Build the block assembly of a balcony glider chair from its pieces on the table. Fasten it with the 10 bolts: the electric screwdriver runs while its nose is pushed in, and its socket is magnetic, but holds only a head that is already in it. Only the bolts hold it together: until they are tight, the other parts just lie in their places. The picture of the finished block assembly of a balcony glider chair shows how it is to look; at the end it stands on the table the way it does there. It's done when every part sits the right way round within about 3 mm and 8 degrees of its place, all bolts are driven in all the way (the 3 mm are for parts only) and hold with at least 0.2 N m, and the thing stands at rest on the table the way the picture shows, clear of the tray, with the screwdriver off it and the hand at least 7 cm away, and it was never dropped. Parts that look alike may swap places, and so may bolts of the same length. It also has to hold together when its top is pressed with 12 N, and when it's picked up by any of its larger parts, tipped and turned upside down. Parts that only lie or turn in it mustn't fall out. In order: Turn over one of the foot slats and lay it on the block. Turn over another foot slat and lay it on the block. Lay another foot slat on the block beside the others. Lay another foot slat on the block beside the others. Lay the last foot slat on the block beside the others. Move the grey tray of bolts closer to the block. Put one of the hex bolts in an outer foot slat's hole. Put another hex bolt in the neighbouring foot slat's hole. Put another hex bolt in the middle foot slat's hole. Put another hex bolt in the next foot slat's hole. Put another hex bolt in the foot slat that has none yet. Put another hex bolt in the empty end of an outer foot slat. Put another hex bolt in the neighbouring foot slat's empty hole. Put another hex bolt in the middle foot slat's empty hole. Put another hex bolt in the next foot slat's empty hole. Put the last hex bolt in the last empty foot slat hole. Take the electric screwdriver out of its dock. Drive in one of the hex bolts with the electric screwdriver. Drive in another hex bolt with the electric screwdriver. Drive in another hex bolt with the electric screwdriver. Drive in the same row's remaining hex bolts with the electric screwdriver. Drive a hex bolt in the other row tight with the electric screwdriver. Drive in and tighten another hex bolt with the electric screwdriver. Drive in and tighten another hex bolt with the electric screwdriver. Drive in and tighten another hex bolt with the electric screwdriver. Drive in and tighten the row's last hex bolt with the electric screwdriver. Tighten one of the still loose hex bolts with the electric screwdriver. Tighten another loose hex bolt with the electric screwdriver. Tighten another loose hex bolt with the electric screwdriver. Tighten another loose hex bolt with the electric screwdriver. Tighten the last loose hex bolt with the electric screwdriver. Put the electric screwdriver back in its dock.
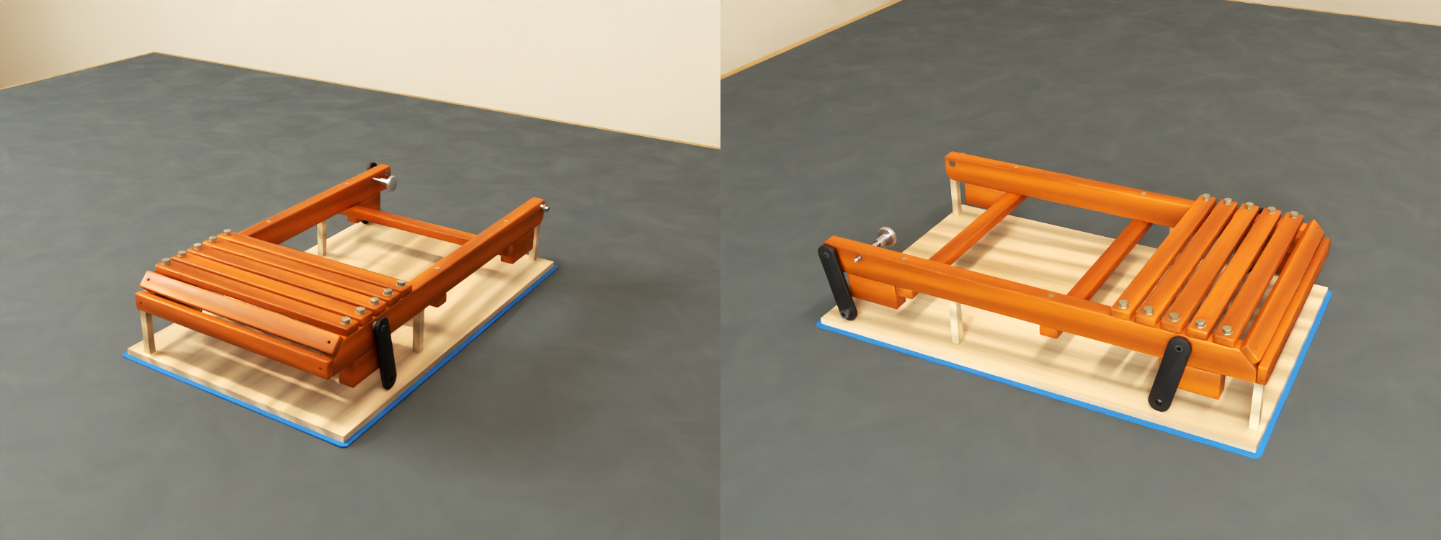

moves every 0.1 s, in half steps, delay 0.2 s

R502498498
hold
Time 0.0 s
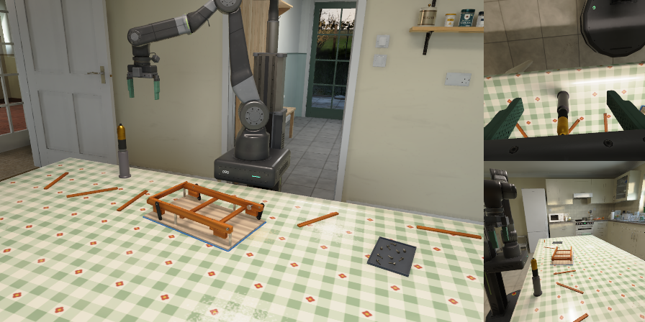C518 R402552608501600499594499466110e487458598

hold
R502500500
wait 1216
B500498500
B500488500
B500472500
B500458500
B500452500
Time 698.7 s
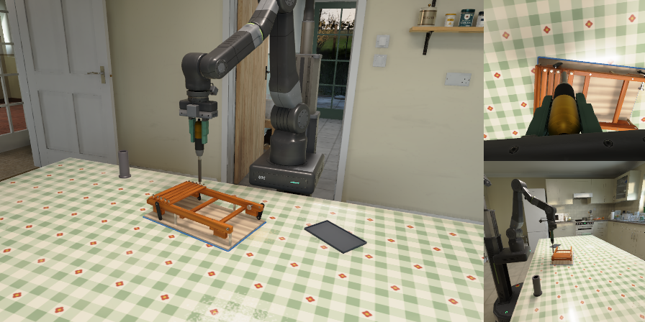C518 R468573518501600500593499464029e529460562

hold
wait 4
R500502500
R498506500
hold
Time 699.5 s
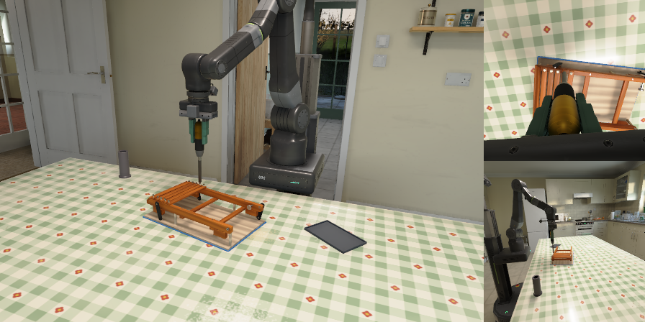C518 R468573518501600499593499463029e528460562

R502500502
R502498502500498502500
R504498502
hold
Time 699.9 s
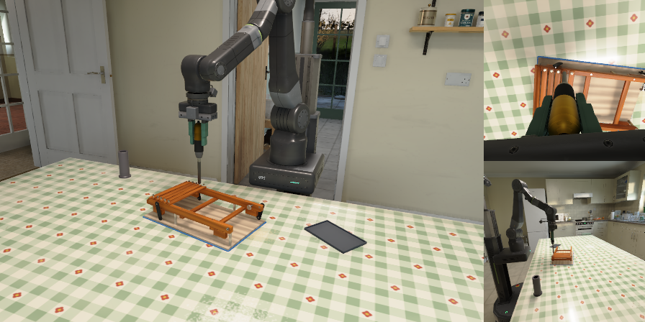C518 R468574518501600500593499463029e528460562

R504498500
R504500500
R504502502
hold
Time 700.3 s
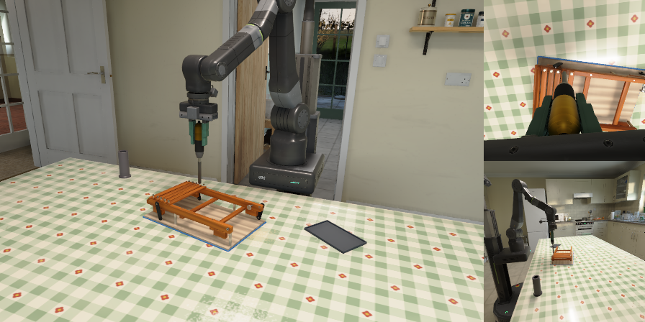C518 R468574518500600500593499464029e528460562

hold
hold
hold
hold
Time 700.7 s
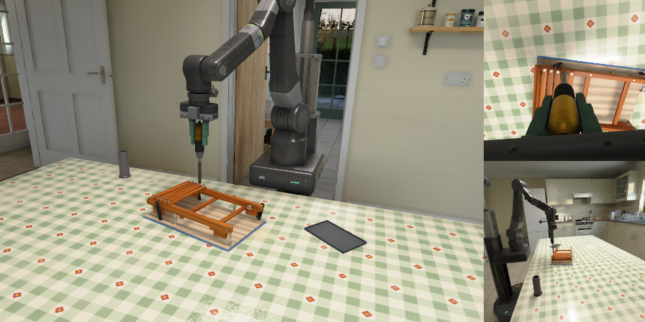C518 R468574518500600499593500464029e529460562

hold
hold
R502500502
hold
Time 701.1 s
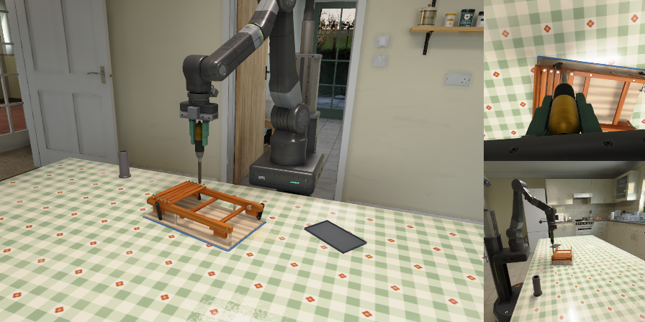C518 R468574518500600499593500464029e529460562

R502498502
R502496500
hold
hold
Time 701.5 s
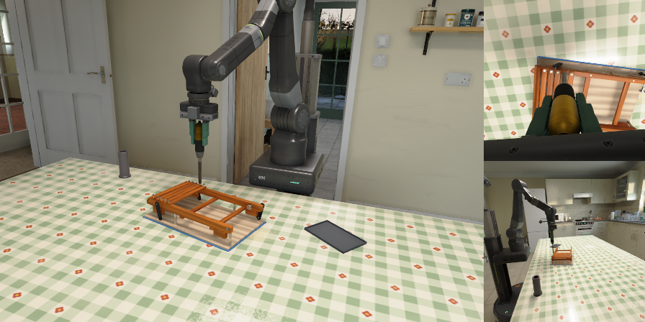C518 R469574518501600500593499464029e529460562

hold
hold
hold
hold
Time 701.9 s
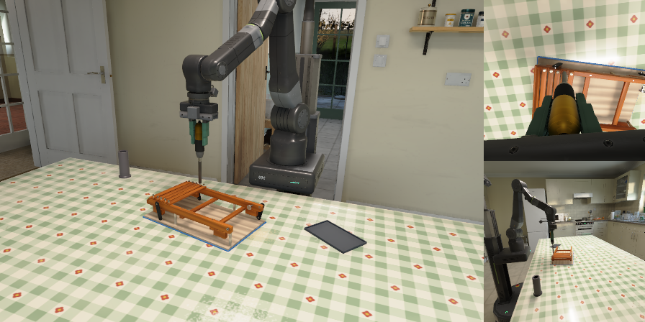C518 R469574518501600500593499464029e529460562

hold
hold
hold
hold
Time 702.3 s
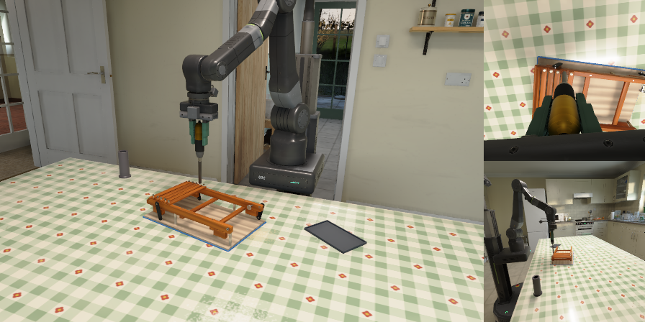C518 R469574518501600500593499464029e529460562

hold
R502500500
R502502500
hold
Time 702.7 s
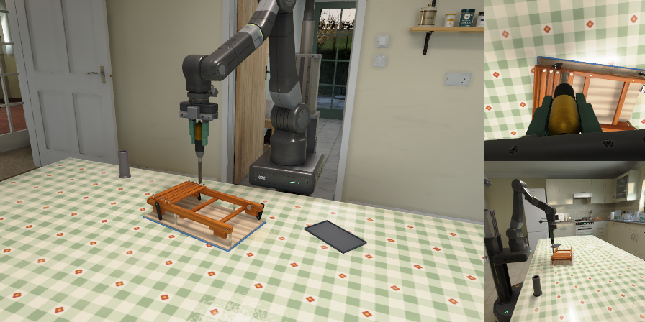C518 R469574518501600500593499464029e528460562

hold
hold
hold
hold
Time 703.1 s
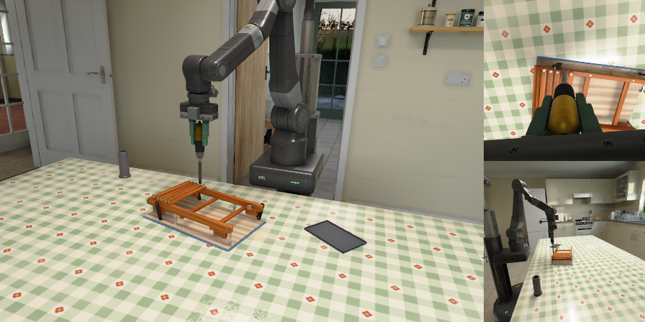C518 R469574518501600500593499464029e528460562

hold
R502500502
R502504502
R502508500
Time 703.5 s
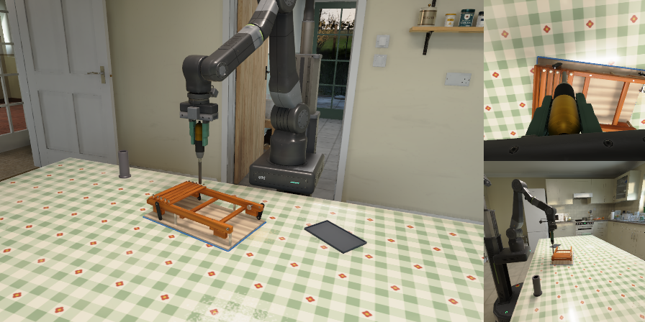C518 R469574518501600499593499464029e528460562

R502510500
R502510500
hold
hold
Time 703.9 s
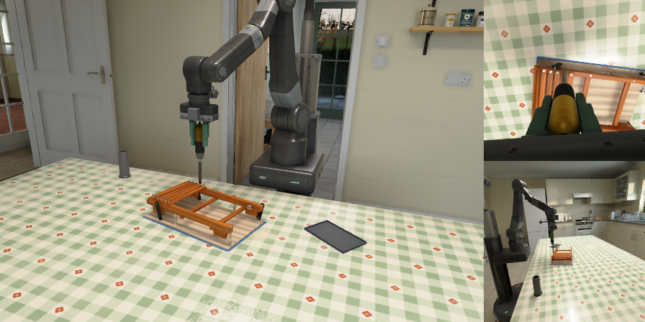C518 R469575518500600500593499464029e528460561

hold
hold
hold
hold
